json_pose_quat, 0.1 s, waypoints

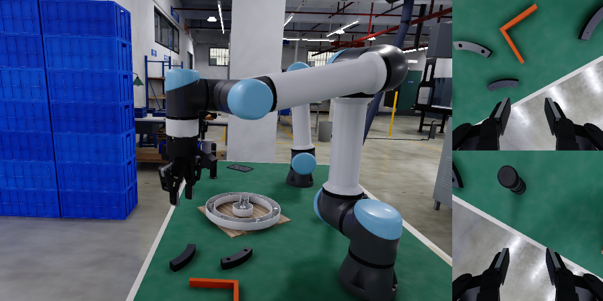R 618 -388 263, 0 0 -100, -53 85 1, 48. L 574 470 270, 0 -1 -100, 53 85 0, 48. Camera 462 1150 542, 1 -97 -23, -100 -2 3
{"right": {"position": [0.618, -0.388, 0.263], "rotation": [0.002, 0.274, -0.962, -0.002], "gripper": 0.048}, "left": {"position": [0.574, 0.470, 0.270], "rotation": [0.002, 0.274, 0.962, -0.003], "gripper": 0.048}}

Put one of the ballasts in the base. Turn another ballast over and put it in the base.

{"right": {"position": [0.629, -0.428, 0.233], "rotation": [0.000, 0.355, -0.935, 0.003], "gripper": 0.049}, "left": {"position": [0.573, 0.510, 0.240], "rotation": [0.002, 0.357, 0.934, 0.002], "gripper": 0.040}}
